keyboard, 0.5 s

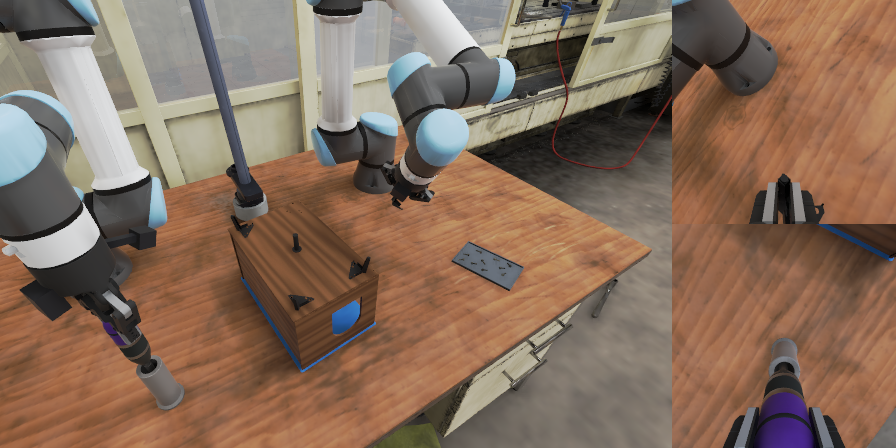R -312 405 279, 0 100 0, 86 0 -50, 34. L 144 446 663, -6 78 62, 81 41 -43, 7. Camera 1394, -1 64 77, 100 2 0

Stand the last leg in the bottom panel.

R> x10 L> a95 r21 s20 i4 e12 l15 x7
